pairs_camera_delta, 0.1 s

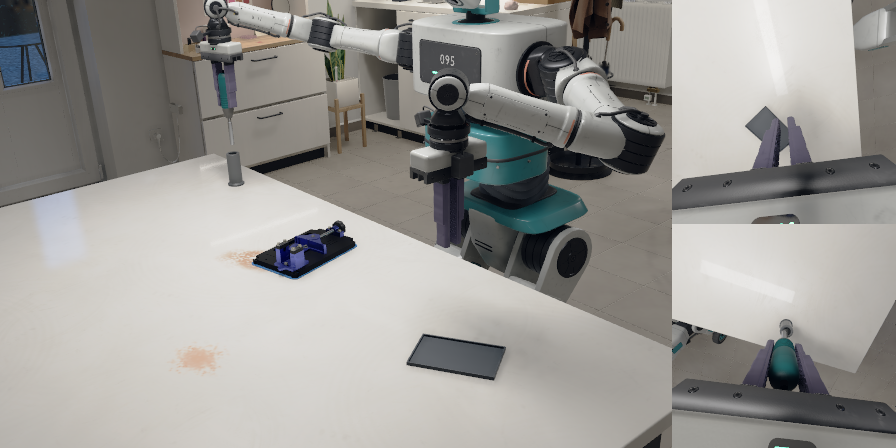R -304 -340 2058, 6 92 38, -72 -22 66, 35. L 196 24 1276, 6 92 38, 85 -25 47, 14. Base. Camera 703, -6 -92 -38

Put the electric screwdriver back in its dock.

R: position x=-4 y=-4 z=+6 rotation rx=+0.2 ry=-0.1 rz=+0.0 grip=-10 | L: position x=+0 y=+0 z=+0 | base forward=+0 left=+0 turn_left=+0.0
